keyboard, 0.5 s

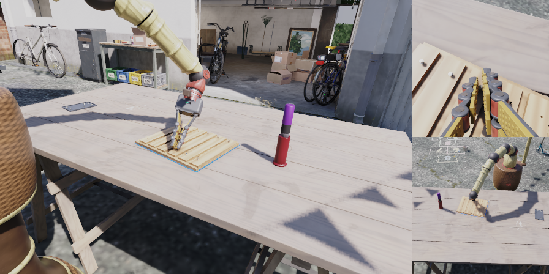R -88 392 809, -25 75 -61, -96 -15 22, 6. Base. Camera 437, 2 41 91, 100 -4 0

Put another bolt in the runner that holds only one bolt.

> f1 z15
